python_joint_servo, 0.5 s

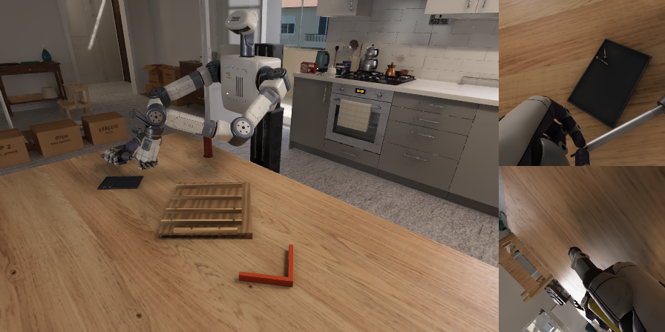R joints 68 22 -95 75 -14 -55 -88, 771 -100 101, 91 12 39, 41 -16 -90, 0, tips 68 94 80, 21 43 83, 5 41 81, -11 39 78, -29 45 75. L joints 59 12 -40 66 42 -95 56, 658 79 65, -37 -36 -86, -84 -26 47, 0, tips 18 -39 106, 19 -56 107, 6 -45 63, -10 -43 56, -22 -42 51. Torso joints 606. Base. Camera 1121 1095 564, -64 -64 -43, -71 70 1
right.servo_j([1.179, 0.384, -1.663, 1.305, -0.243, -0.955, -1.542])
right.gripper.move(0.000)
right.move_thumb(0.068, 0.094, 0.080)
right.move_index(0.021, 0.043, 0.083)
right.move_middle(0.005, 0.041, 0.081)
right.move_ring(-0.011, 0.039, 0.078)
right.move_little(-0.029, 0.045, 0.075)
left.servo_j([1.032, 0.204, -0.696, 1.144, 0.727, -1.658, 0.970])
left.gripper.move(0.000)
left.move_thumb(0.018, -0.039, 0.106)
left.move_index(0.019, -0.056, 0.107)
left.move_middle(0.006, -0.045, 0.063)
left.move_ring(-0.010, -0.043, 0.056)
left.move_little(-0.022, -0.042, 0.051)
torso.move(0.606)
base.move(0.000, 0.000, 0.000)

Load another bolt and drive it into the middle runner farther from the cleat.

right.servo_j([1.182, 0.385, -1.659, 1.309, -0.230, -0.956, -1.547])
right.move_thumb(0.065, 0.095, 0.081)
right.move_index(0.021, 0.041, 0.080)
right.move_middle(0.005, 0.041, 0.075)
right.move_ring(-0.011, 0.040, 0.073)
right.move_little(-0.029, 0.045, 0.074)
left.servo_j([1.047, 0.213, -0.686, 1.144, 0.736, -1.675, 0.960])
left.gripper.move(0.005)
left.move_thumb(0.018, -0.033, 0.106)
left.move_index(0.018, -0.061, 0.107)
left.move_middle(0.006, -0.043, 0.073)
left.move_ring(-0.010, -0.041, 0.066)
left.move_little(-0.021, -0.039, 0.059)
